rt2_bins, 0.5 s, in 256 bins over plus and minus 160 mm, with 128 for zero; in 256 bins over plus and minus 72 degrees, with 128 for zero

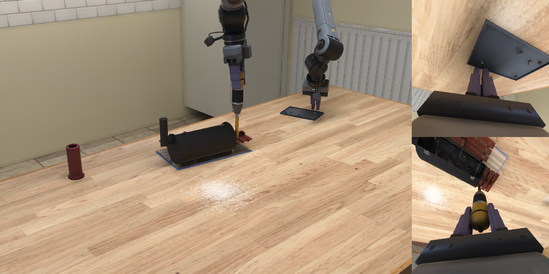R 391 -192 239, 10 6 -99, -51 86 0, 35. L 305 316 34, -22 39 -90, -86 -52 -1, 8. Base. Camera 1435 -1183 647, -71 59 -38, 64 77 -1

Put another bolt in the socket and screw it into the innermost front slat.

0 128 129 126 128 128 128 255 128 128 128 128 128 128 231 128 128 128
